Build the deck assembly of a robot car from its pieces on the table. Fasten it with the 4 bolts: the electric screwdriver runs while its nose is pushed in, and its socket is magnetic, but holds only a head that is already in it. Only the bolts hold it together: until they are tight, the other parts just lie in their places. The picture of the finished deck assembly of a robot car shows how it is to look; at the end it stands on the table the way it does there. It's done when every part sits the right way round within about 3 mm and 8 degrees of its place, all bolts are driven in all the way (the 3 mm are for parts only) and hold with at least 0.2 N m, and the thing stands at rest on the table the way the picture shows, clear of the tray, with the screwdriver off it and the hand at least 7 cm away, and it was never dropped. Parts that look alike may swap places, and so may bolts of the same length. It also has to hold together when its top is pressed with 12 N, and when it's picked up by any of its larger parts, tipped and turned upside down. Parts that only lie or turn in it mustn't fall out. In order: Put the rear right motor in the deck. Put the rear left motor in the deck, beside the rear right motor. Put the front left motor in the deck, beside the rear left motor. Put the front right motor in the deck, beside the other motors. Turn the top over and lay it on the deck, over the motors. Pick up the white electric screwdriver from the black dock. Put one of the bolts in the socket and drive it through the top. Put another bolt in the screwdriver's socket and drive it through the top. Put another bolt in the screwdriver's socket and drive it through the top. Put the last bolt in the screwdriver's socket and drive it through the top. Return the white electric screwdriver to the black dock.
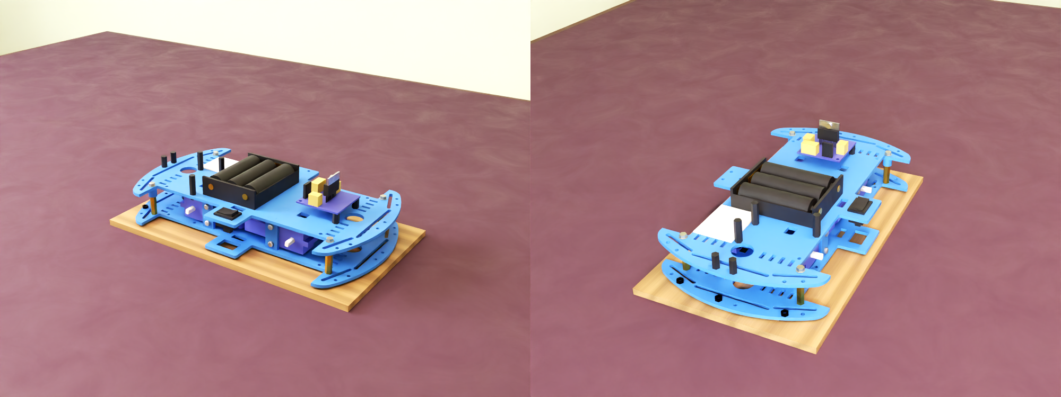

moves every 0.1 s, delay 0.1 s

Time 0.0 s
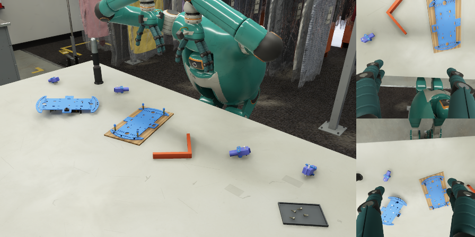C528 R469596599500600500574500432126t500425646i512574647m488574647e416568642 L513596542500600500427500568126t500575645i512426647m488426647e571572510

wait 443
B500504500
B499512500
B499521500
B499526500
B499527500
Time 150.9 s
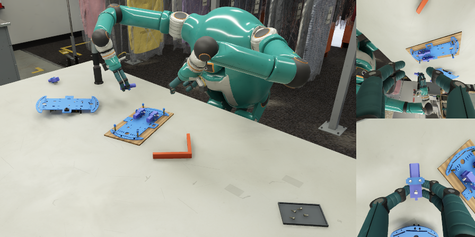C528 R440640592535594502544485411016t500483644i512516646m488517646e421577664 L501613523466576555414500448043t500531645i512470647m488470647e592591499

R513494471496495496500 L492505504495514518500
R514494468495494496500 L493504504495512517500
R514494468495494496500e501502473 L492504504494512519500
R513493471496495497500 L492504504493513520500
R513492470496495497500 L492504503493513519500
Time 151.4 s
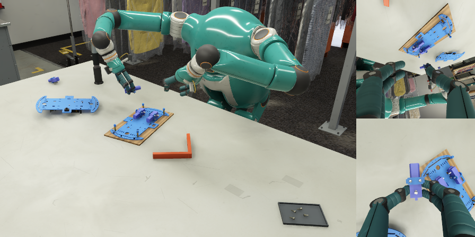C528 R447637577541591499551476417016t500483644i512516646m488517646e421579653 L497615525456569558410468470043t500531645i512470647m488470647e593597499

R513493468495494496500 L493505503493511517500
R513493469495495496500 L492503503492511518500
R513493471495495497500 L491504504491512520500
R513493470495495497500 L492505504491511519500
R513493469495495497500e508501473 L493504504492510518500
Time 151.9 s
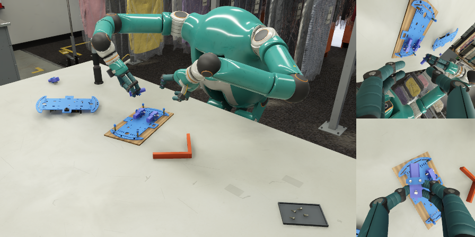C528 R454633561547588496557466425016t500483644i512516646m488517646e423582638 L492617527447561559423436497043t500531645i512470647m488470647e594604500

R514493469495495497500 L492504504490511520500
R515493468494495497500 L490505506488511523500
R516492466494494496500 L488506507488510523500
R517493466494494496500 L487508509490509519500
R514494473495496497500 L488508509494505511500
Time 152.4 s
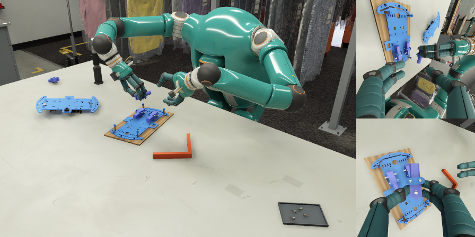C528 R462629543553584493562456435016t500483644i512516646m488517646e429584622 L487619530437550560456414525043t500531645i512470647m488470647e594615503

R509496482496497498500m500478490 L490507509
R504498491e505497492 L494504506
hold
hold
L500500500
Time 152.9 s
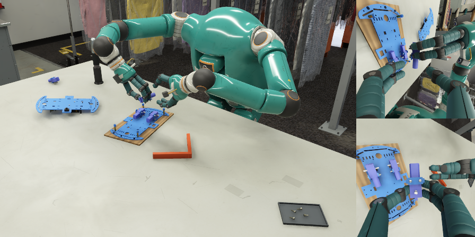C528 R467627535557582492563450441016t500483644i512516646m488516646e434584614 L482622533435547560465412531043t500531645i512470647m488470647e591619504

hold
hold
B500497500
B500490500
B500482500
B500475500
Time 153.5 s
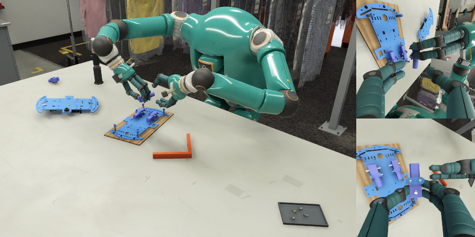C528 R464628537556582492563450441016t500483644i512516646m488516646e431584617 L480622535435547560465412531043t500531645i512470647m488470647e588619507

B501471500
B501471500
B500473500
B500479500
B500487501
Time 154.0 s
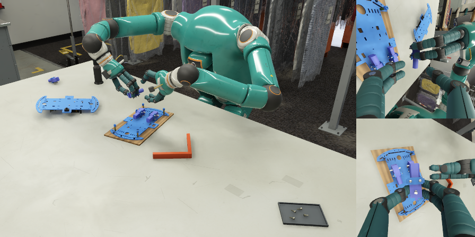C528 R454628547557582491563450441016t500483644i512516646m488516646e422584625 L469622545435547560465412531043t500531645i512470647m488470647e579619515

Rt500524488
hold
hold
hold
hold
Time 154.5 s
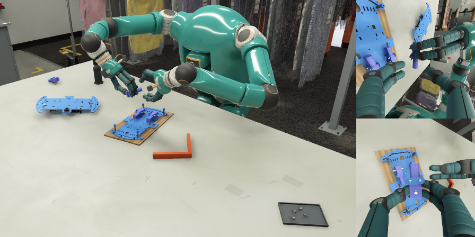C528 R453628548557582492563450441016t500483644i512516646m488516646e419584627 L468622546435547560465412531043t500531645i512470647m488470647e577619517

hold
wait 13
Rt500524489
hold
hold
hold
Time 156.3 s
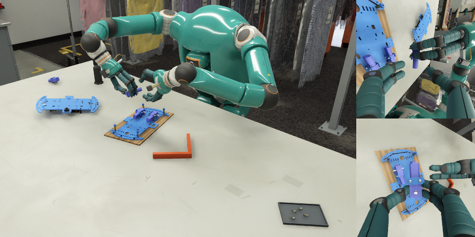C528 R453628548557582491563450441016t500483645i512516646m488516646e419584627 L468622546435547560465412531043t500531645i512470647m488470647e577619517

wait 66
Ri500478489
L498502502
Ri500478490 L494505506500500499500
L490507509499500499500
L487509512499500499500
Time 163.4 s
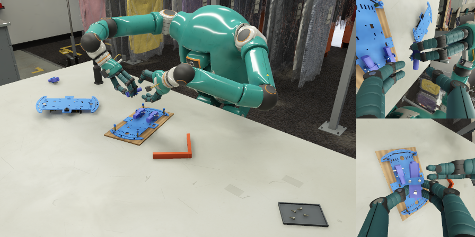C528 R453628548557582492563450441016t500483645i512516646m488516646e419584627 L466624548435548559464412532043t500531645i512470647m488470647e574620517

L487510512
L489509510
Rt500525488 L492506507
L494504505t500499500i500501500m500501500
L496502502t500495500i500505500m500505500
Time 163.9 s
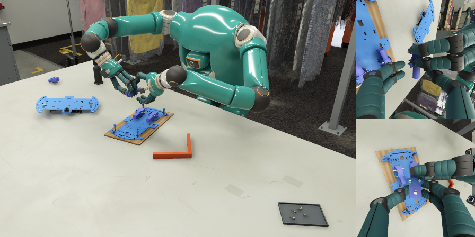C528 R453628548557582492563450441016t500483645i512516646m488516646e419584627 L461627552436548559464412532043t500531645i512470647m488470647e570621518

hold
L500500500t500495500i500505500m500505500
Lt500495500i500505500m500505500
Lt500495500i500505500m500505500
Lt500495500i500505500m500505500
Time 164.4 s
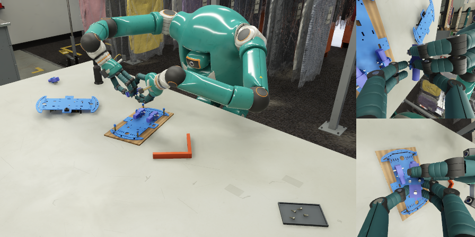C528 R453628548557582491563450441016t500483645i512516646m488516646e419584627 L460628553436548559464412532029t500523645i512477647m488477647e569622518

Lt500495500i500505500m500505500
Lt500496500i500505500m500505500
Lt500496500i500500499m500505500
Lt500496500i500499500m500505500
Lt500501500m500505500
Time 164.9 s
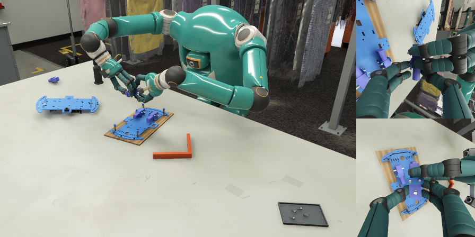C528 R453628548557582491563450441016t500483645i512516646m488516646e419584627 L460628553436548559464412532017t500517645i512480647m488485647e569622518

Lt500501500m500505500
Ri500479490 Lm500506500
Lt500493498i500506499m500505498
Lt500482493i500514495m500512494
Lt500473486i500520491m500519489
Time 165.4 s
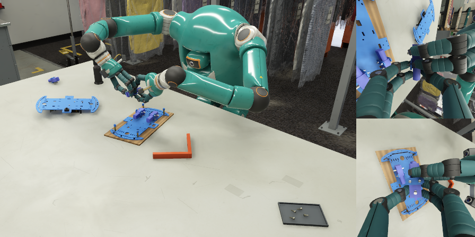C528 R453627548557582492563450441016t500483645i512516646m488516646e419584627 L460628553436548559464412532014t500516645i512482647m488488647e569622518

Lt500473486i500519492m500521489
Li500521491m500522489
Lt500474486
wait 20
Lm500521490
hold
hold
hold
hold
hold
hold
hold
hold
hold
hold
hold
hold
hold
hold
hold
hold
hold
hold
hold
Ri500479491
hold
hold
hold
hold
hold
hold
hold
hold
hold
hold
hold
hold
hold
Rt500520491i500483493m500483493
Rt500508497i500493498m500493498
Rt500499500i500501500m500501500
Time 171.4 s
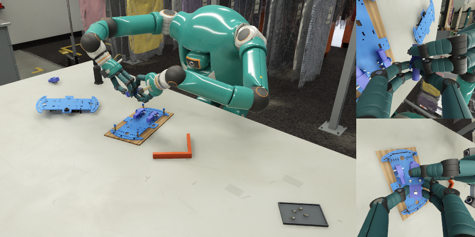C528 R453628548556582492563450441016t500483645i512516646m488516646e419584627 L460628553436549559464413532011t500514645i512483646m488489646e569622518

Rt500498500i500502500m500502500
Rt500497500i500503500m500503500
Rt500496500i500503500m500503500
Rt500488500i500511500m500511500
Rt500488500i500512500m500512500 Lm500522489
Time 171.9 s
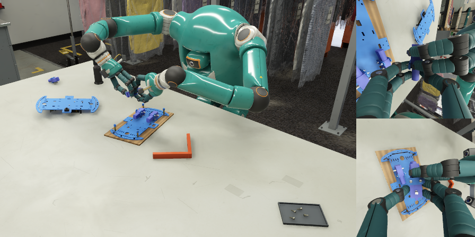C528 R453628548557582492563450441023t500479645i512520647m488520646e419584627 L460628553436548559464412532011t500514644i512482646m488488647e569622518

hold
hold
Lt500475487i500522490
hold
R499499500
R496494501
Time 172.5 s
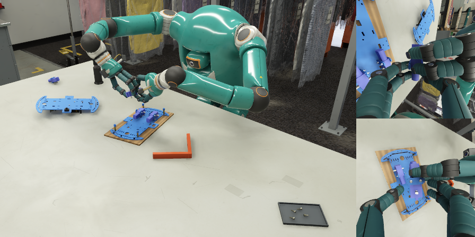C528 R453628548557582492563450441047t500467645i512532647m488532647e419584627 L460628553436548559464412532011t500514644i512482646m488488647e569622518

R491486502 L500500500499500499500
R483480505501501500500 L499502499497499496500
R477478511502502501500 L498503497494498491500
R470486521504506503500 L496504495490497487500
R466498530507510504500e486491528 L495505494488496485500
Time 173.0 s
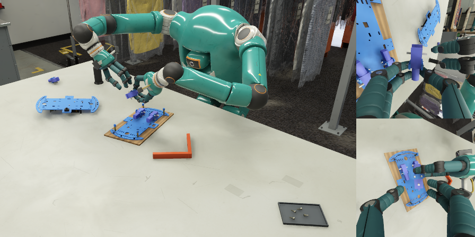C528 R442619553554583491562453436047t500467645i512532647m488532647e417579632 L459629551441561553453420538011t500514644i512482646m488488647e565616517

R464505535508511504500 L495506494488495484500
R465506535508511505500 L495506493487495484500
R468507531507511505500 L496507493487495484500
R472505527506510504500e492494524 L496506493487495485500
R474505526506509503500 L495506494487494485500
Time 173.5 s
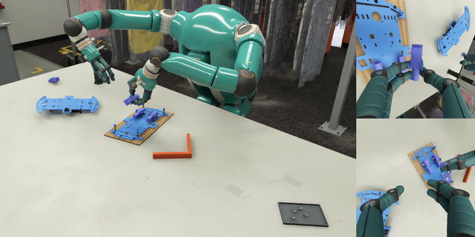C528 R424622570546589492550467420047t500467645i512532647m488532647e410577648 L457634547458585531429448548011t500514644i512482646m488488647e553603516

R474504526506509503500 L495506494487494485500
R471505528506510504500 L494505494487495486500
R469506530506511505500 L494507495487494486500
R472506528505510504500e497495522 L495507495486494486500
R475505525504508504500 L495508494486494486500e470487515
